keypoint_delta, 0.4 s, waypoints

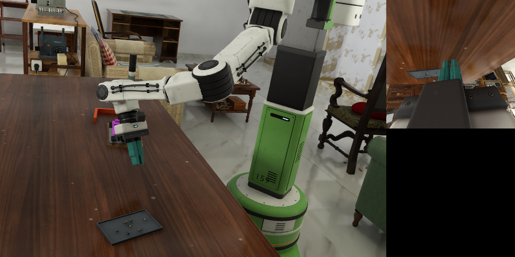R -104 548 1077, 32 88 -35, 73 1 69, 6. Base. Camera 629, 5 36 93, 99 -13 0

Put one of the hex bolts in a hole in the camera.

R491487613449527572433527570
